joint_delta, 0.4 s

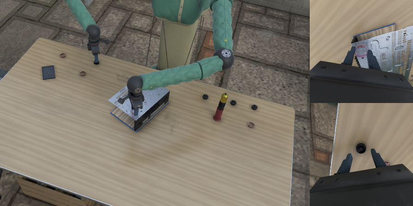R joints 77 78 -104 128 -110 71 -70, 524 -405 54, -1 0 -100, 83 56 0, 56. L joints 78 20 -83 73 78 -89 1, 921 12 149, 0 0 -100, -78 -62 0, 36. Torso joints 695. Base. Camera 1972 364 1554, -62 -15 -77, -31 95 7

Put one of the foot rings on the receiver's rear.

L484502496502485517498496
